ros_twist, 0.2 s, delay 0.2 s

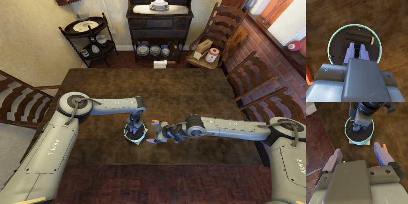R 358 7 228, 14 63 -76, 96 -28 -6, 94. L 394 146 101, -37 19 -91, 50 86 -3, 18. Base. Head 0 62. Camera 224 0 878, 47 0 -88, 0 -100 0

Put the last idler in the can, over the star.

right_twist: {linear: {x: 0.000, y: 0.000, z: 0.000}, angular: {x: 0.00, y: 0.00, z: 0.00}}
right_gripper: {position: 0.094}
left_twist: {linear: {x: 0.000, y: 0.000, z: 0.000}, angular: {x: 0.00, y: 0.00, z: 0.00}}
left_gripper: {position: 0.030}
cmd_vel: {linear: {x: 0.000, y: 0.000}, angular: {z: 0.00}}
head: {pan: 0.00, tilt: 0.00}
